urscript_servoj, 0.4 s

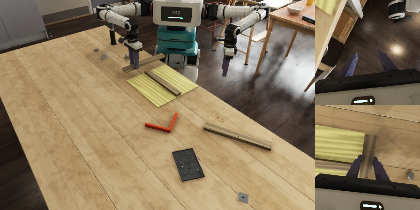R joints 99 46 -93 101 -84 91 -83, 469 -214 72, 1 0 -100, -66 -75 -1, 39. L joints 119 66 -119 109 -80 84 -50, 422 338 61, 0 0 -100, -100 0 0, 70. Torso joints 220. Base. Camera 1696 155 839, -75 -14 -65, -18 98 -1
servoj([1.7253, 0.7964, -1.6282, 1.7592, -1.4659, 1.5922, -1.4538]) # right
rq_move(176) # right
servoj([2.0740, 1.1466, -2.0707, 1.9053, -1.3901, 1.4744, -0.8700]) # left
rq_move(116) # left
set_torso([0.220])
set_base([0.000, 0.000, 0.0000])

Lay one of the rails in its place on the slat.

servoj([1.7151, 0.8158, -1.6328, 1.7628, -1.4760, 1.5883, -1.4699]) # right
rq_move(196) # right
servoj([2.0732, 1.1465, -2.0711, 1.9061, -1.3912, 1.4741, -0.8690]) # left
set_base([0.000, 0.000, -0.0002])
